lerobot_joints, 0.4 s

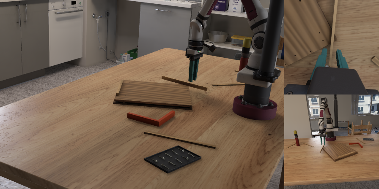R joints 17 29 124 -8 31 -16, 311 -94 60, 0 0 -100, -14 -99 0, 23. Camera -309 1556 567, 44 -84 -32, -87 -49 6
{"j1.pos": 16.8, "j2.pos": 28.8, "j3.pos": 124.0, "j4.pos": -8.3, "j5.pos": 31.4, "j6.pos": -16.4, "grip.pos": 28}

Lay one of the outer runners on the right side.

{"j1.pos": 16.5, "j2.pos": 32.5, "j3.pos": 123.9, "j4.pos": -7.2, "j5.pos": 27.2, "j6.pos": -15.1, "grip.pos": 28}
